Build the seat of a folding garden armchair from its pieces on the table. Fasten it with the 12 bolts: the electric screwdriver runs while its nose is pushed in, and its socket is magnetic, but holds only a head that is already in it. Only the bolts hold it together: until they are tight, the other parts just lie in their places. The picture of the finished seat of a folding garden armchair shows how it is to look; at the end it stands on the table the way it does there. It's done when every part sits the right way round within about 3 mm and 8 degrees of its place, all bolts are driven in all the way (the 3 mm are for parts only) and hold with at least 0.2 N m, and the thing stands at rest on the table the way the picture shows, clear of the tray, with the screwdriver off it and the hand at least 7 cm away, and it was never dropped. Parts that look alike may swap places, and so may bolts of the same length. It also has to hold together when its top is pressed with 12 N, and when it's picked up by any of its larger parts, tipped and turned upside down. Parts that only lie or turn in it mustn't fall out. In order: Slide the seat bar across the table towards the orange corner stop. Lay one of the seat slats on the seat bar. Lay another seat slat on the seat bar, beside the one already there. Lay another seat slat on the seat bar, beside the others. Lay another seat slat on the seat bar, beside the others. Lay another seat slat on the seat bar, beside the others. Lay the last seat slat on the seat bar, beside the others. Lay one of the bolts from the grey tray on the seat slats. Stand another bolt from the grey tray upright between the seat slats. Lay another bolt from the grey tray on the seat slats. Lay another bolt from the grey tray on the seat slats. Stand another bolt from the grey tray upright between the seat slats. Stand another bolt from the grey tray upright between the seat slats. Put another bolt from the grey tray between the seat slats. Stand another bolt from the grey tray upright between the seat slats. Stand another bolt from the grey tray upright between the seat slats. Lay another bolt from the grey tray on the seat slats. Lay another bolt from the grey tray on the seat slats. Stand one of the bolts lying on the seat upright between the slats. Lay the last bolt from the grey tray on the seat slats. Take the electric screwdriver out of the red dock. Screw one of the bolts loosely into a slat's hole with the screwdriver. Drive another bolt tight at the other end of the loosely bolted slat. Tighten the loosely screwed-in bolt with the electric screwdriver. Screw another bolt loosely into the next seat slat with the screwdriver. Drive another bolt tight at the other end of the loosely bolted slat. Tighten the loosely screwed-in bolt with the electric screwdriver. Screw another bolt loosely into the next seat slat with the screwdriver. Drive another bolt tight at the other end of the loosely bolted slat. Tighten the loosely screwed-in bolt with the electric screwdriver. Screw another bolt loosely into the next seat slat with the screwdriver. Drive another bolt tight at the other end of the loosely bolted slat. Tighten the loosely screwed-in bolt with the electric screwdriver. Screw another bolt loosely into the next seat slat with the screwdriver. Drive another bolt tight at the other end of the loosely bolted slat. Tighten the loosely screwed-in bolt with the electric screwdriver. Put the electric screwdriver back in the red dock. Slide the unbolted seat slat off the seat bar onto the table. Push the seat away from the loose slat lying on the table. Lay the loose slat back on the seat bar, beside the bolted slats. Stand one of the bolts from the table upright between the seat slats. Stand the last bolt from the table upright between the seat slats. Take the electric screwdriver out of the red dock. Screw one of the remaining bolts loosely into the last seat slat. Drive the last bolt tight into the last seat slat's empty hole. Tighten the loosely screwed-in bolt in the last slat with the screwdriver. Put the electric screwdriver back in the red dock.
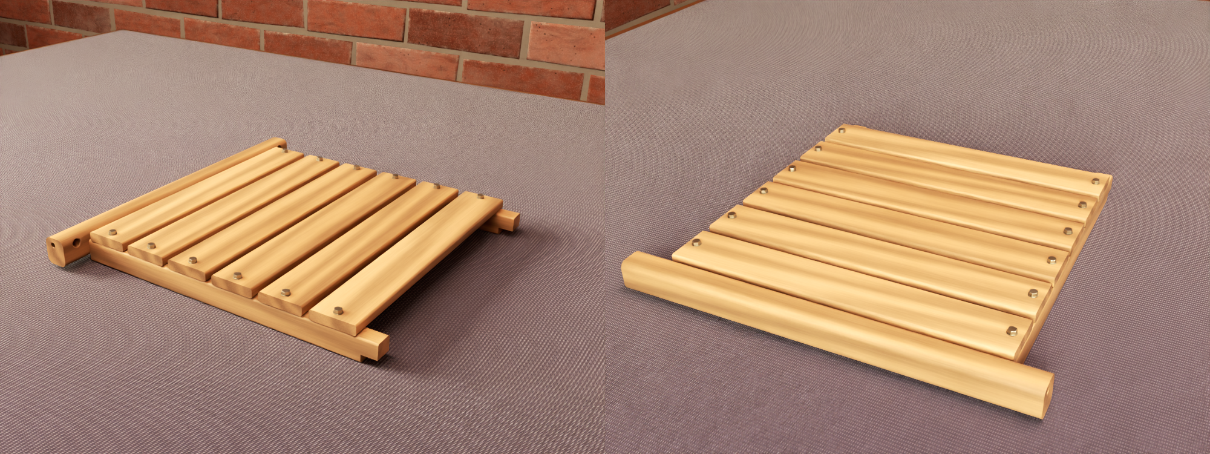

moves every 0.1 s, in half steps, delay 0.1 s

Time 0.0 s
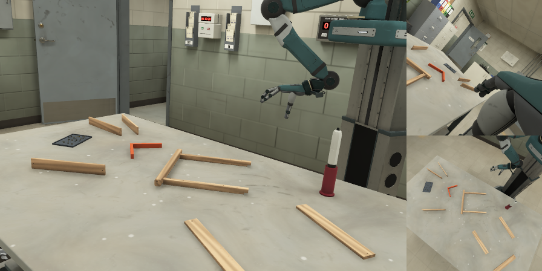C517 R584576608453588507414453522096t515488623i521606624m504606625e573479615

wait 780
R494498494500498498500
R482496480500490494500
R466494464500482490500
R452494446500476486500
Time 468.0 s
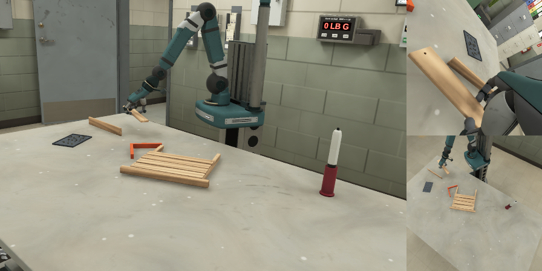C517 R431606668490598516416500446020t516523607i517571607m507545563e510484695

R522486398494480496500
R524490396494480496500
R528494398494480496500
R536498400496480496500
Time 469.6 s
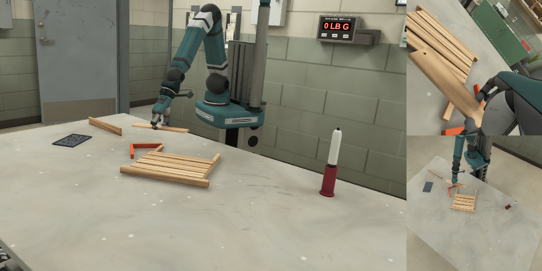C517 R469603599495600503455500411020t516523607i517571607m507545563e513487678

R588508436498482494500
R586508444498484496500
R582504448498484496500
R570504454498486496500
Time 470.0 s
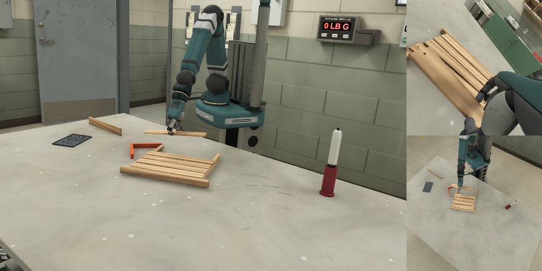C517 R487604586498600502468501405020t516523607i517571607m507545563e517489671

R554504464498490496500
R536502476
R520502488
hold
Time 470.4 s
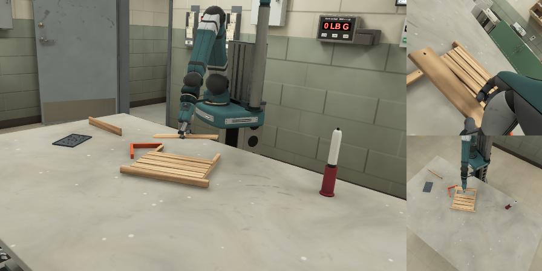C517 R495605581499600501472501404020t516523607i517571607m507545563e518489668

hold
hold
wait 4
Ri502490496
hold
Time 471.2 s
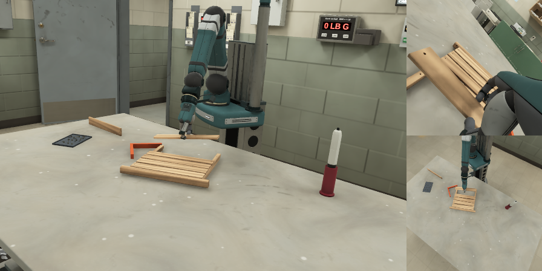C517 R495605580499600501472500404020t516523607i517571607m507545563e518490668

hold
hold
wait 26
R500514502
R500532502
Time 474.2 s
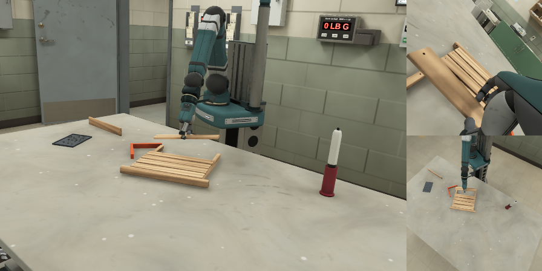C517 R495605580499600501472500404020t516523607i517571607m507545563e518490668

R500546502
R500550502
R500546500
R500542498
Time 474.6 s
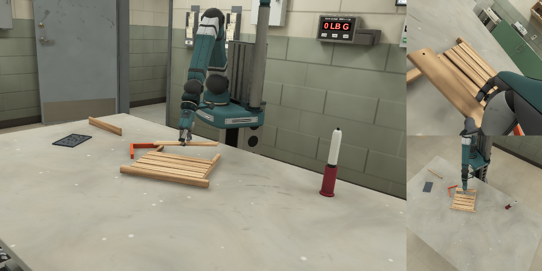C517 R495615581499600501472501404020t516523607i517571607m507545563e516493661

R502532498
R502524500500498500500
R500512500
hold
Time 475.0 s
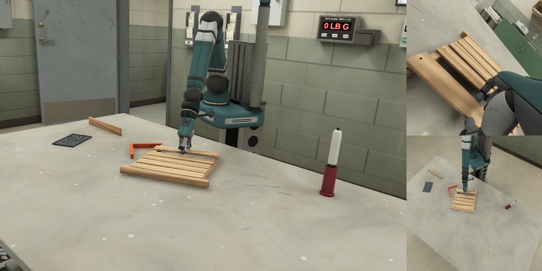C517 R496620580499600501472501404020t516523607i517571607m507545563e515496657

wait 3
Rt501510497i501491497
Rt500504499i500496499
Rt500499500i500501500
Rt500497500i500503500
hold
R500500500m500499502
Rt500498500i499502500m500499506
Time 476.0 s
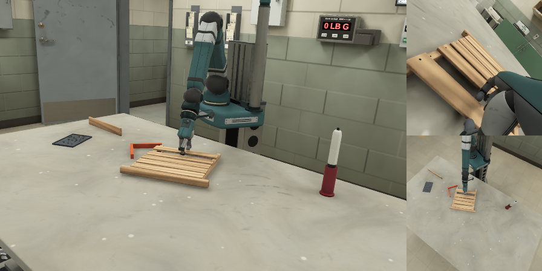C517 R495621580499600501473501404024t516520607i517573607m507545563e515496657

R502498500t500497500i499503501
R502496500m500500506
Rm500500506
hold
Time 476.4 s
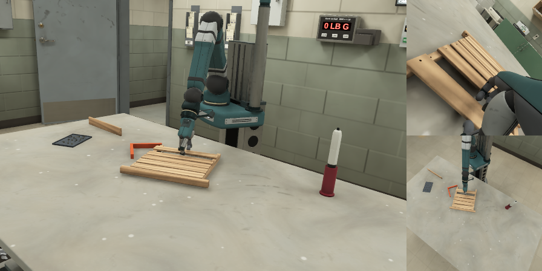C517 R496620580499600501473500404027t517518607i516576608m507544571e515496657

hold
Rm500500501
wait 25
R502498502492500502500
R508496502478500506500
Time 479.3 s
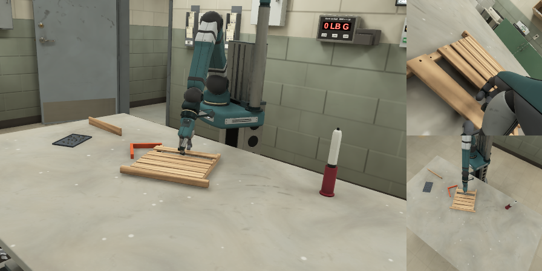C517 R496621580499600500473500404027t517517607i516576608m507544574e515496657

R514496502468498508500
R520498500466498508500
R534500496472494506500
R558500488486486504500
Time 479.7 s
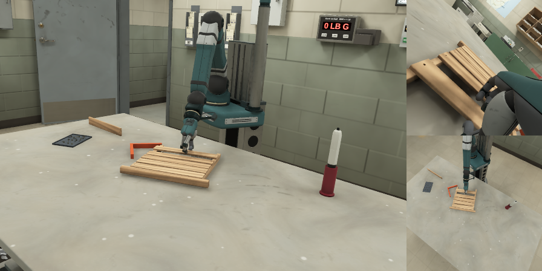C517 R499620579494598479474478406028t517517607i516576608m507544574e517496656

R580498478496480502500
R592498474500478500500
R584500474500482498500
R558500472500488498500
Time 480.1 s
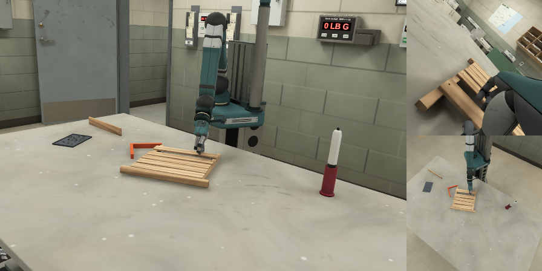C517 R515620575496597475488475404028t516517607i516576608m507544574e523497654

R530500472
R510500474
R502498476
R500498482
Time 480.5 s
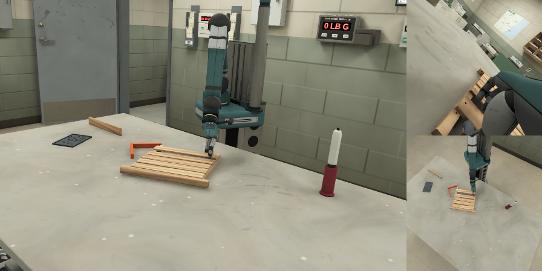C517 R520620570498597475491475404028t516517607i516576608m507544574e524498652

R498500488
R498500494
R498500496
hold
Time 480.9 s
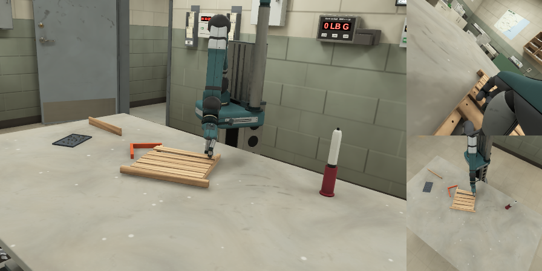C517 R519620567498597475491475404028t516517607i516576608m507544574e524499651

R500500498
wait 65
R498500498
hold
R498500498
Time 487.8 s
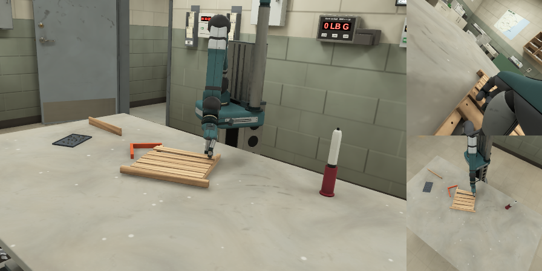C517 R519620566498597475491475404028t516517607i516576608m507544574e524499651

R500500498
hold
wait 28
R496500504
R482498514500504500500
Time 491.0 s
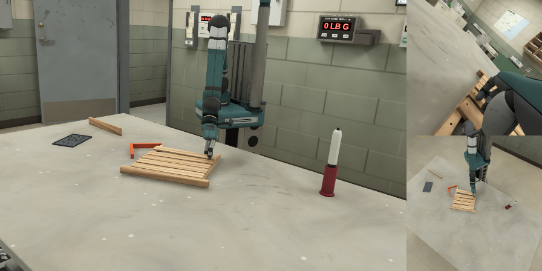C517 R519620566498597475491475404028t516517607i516576608m507544574e523499650

R464496526500508500500
R442496534500514500500
R426498538500518500500
R418500534500520500500
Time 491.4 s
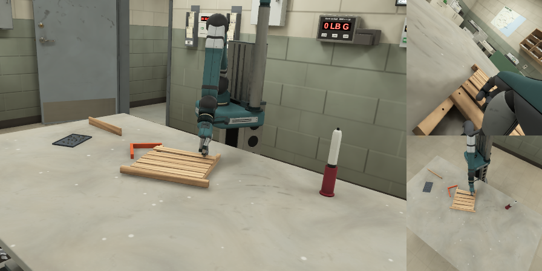C517 R512619571496597475486475404028t516517607i516576608m507544574e521498653

R414502530500520500500
R412502528500520500500
R414500530500520500500
R410500532500520502500
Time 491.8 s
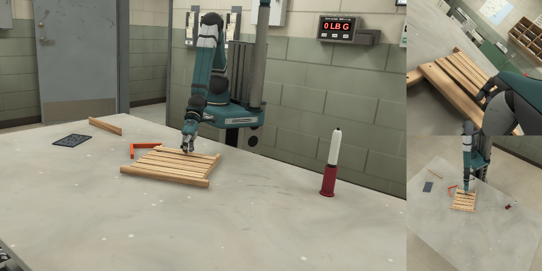C517 R496619577493597475472475407028t516517607i516576608m507544574e515497655

R406500534500520502500
R406500536500522502500
R416500532500520500500
R440500512
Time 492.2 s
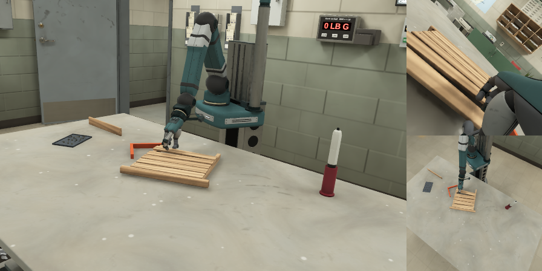C517 R478619583490597477459474413028t516517607i516576608m507544574e508497658

R466500492
R482500480
R488500480
R492498484
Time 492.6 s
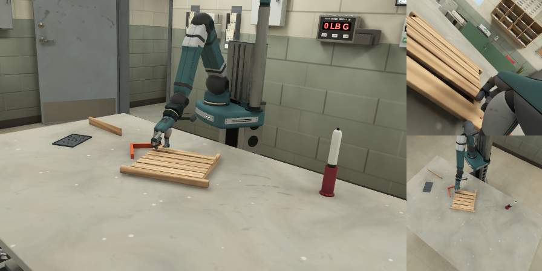C517 R469619583488597478454475415028t516517607i516576608m507544574e505498658

R496500490
R498500494
R498502496
hold
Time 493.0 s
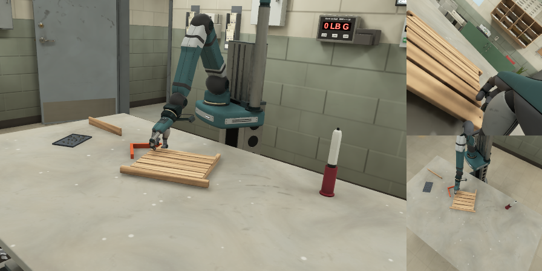C517 R468619580488597477454474415028t516517607i516576608m507544574e505499656

hold
R500500500500500500500
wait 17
R500500498
R500500496
hold
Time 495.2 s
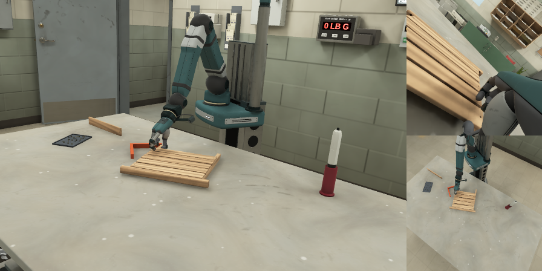C517 R468620580488597477454474415028t516517607i516576608m507544574e504499656

hold
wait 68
R500498502
R502486508
R502468516
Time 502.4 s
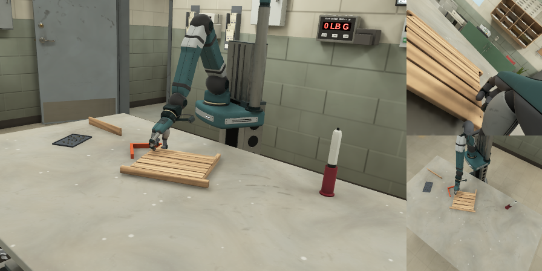C517 R468619580488597477454475415028t516517607i516576608m507544574e504499656

R490450524502502502500
R474440532504504504500
R452452542506506506500
R434474550510508508500
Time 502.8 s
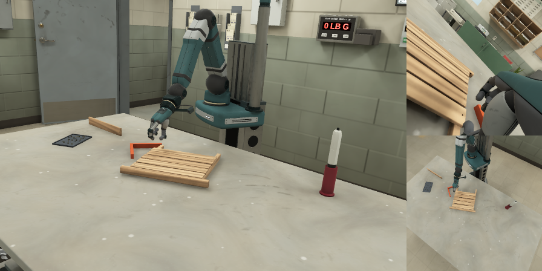C517 R465609585486597479453475415028t516517607i516576608m507544574e507493664

R422490554512508510500
R416494556512508510500
R416496558512510510500
R414498562512510510500
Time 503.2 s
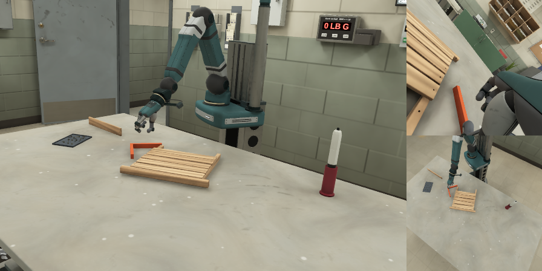C517 R447607598478597489449479416028t516517607i516576608m507544574e504491671

R418500566512510508500
R422498568512508508500
R426498568512508508500
R426500570514508508500i500501500
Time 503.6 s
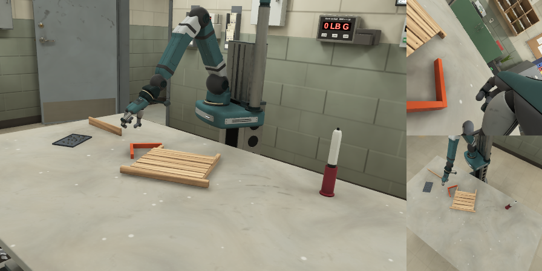C517 R433606609472596497446482418028t516517607i516576608m507544574e501491674

R428502574514508506500
R430504578514508506500
R432504582514508506500
R434504584514508506500t500499500
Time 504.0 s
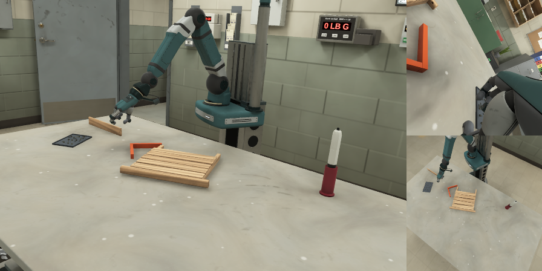C517 R419607624469595508442488419028t516517607i516577608m507544574e496492678

R440504584514508504500
R444506584514508504500
R446508584514508504500
R446506584514508504500
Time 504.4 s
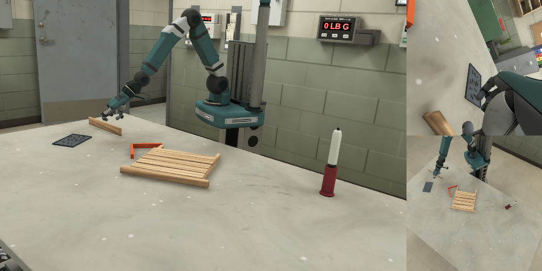C517 R407608641467592519438493422029t517517607i516577608m507544574e492493682

R448504580512506502500t499500500
R450504572512506502500t499499500i499501499
R462504560510504502500
R474504544506504502500i500501500
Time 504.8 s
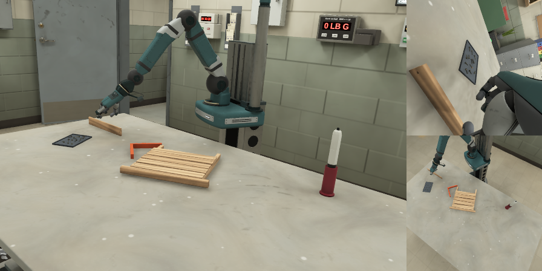C517 R397609656467590528435499424029t516516607i516577607m507544574e487495686

R486502526
R494502512502500500500
hold
R500500502
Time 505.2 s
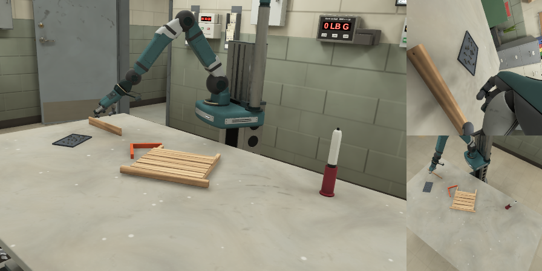C517 R395610661467589530434501425030t516516607i516578608m507544574e485495687

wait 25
R500502500
R498518500
R496534500502498502500
R494538498
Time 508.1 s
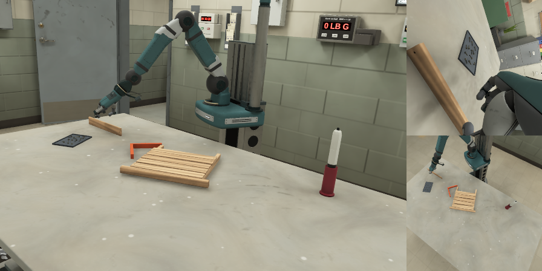C517 R394612661466589530434501425030t516516607i516578608m507544574e483497686

R494534494
R492524486500498500500
R490516482
R488506484500498500500
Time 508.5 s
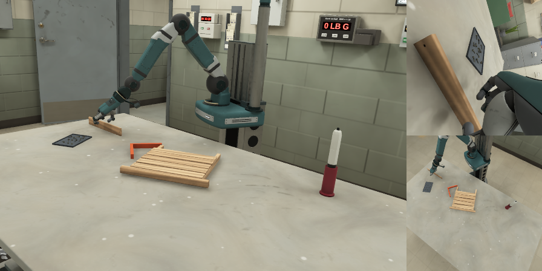C517 R393618659465589530435501424030t516516607i516578608m507544574e478501684

R488500486
R488498488500498502500
R492498488
R496500494
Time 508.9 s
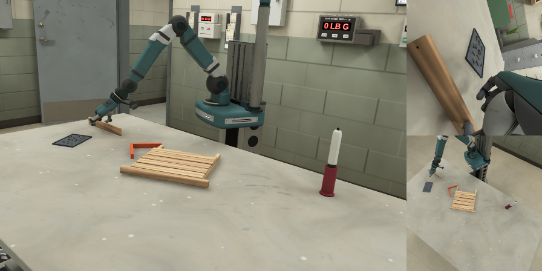C517 R390618657465589530436500423030t516516607i516578608m507544574e477502684

hold
hold
hold
R500500498
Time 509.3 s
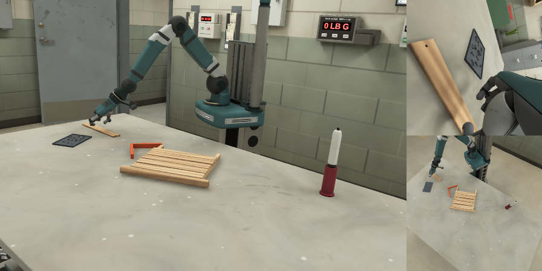C517 R390618656464589529437500423030t516516607i516578608m507544574e477502683

hold
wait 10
R502504500
R504518502498504496500
R506528504496506496500
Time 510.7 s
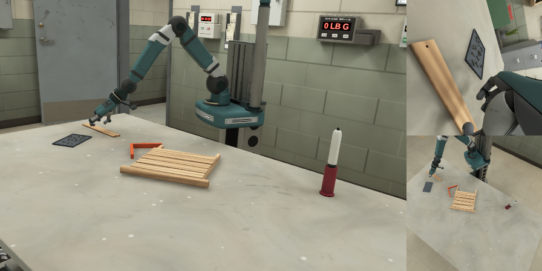C517 R390619656465589529436500423030t516516607i516578608m507544574e477502683

R504526504498504496500
R502518502
R500514500500500500500
R500510500
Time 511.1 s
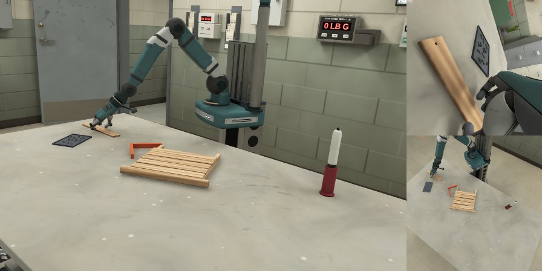C517 R391624656467590529435501424030t516516607i516578608m507544574e474505682

hold
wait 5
R500502500
hold
R500502500
